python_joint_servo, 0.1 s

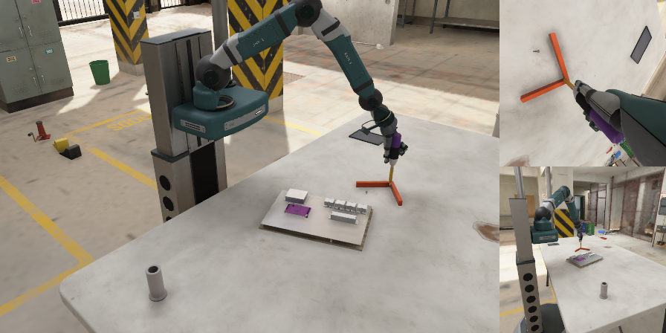R joints -38 52 97 -6 -109, 590 369 147, 85 -5 -52, -34 69 -64, 0, tips 72 92 79, 22 54 87, 5 45 74. Torso joints 716. Base. Camera 1010 -934 815, -58 66 -48, 77 64 -4
arm.servo_j([-0.664, 0.903, 1.695, -0.110, -1.901])
arm.gripper.move(0.000)
arm.move_thumb(0.072, 0.092, 0.079)
arm.move_index(0.022, 0.054, 0.087)
arm.move_middle(0.005, 0.045, 0.074)
torso.move(0.716)
base.move(0.000, 0.000, 0.000)

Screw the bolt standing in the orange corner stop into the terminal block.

arm.servo_j([-0.663, 0.902, 1.695, -0.108, -1.901])
arm.move_thumb(0.065, 0.095, 0.080)
arm.move_index(0.022, 0.052, 0.082)
arm.move_middle(0.005, 0.047, 0.069)
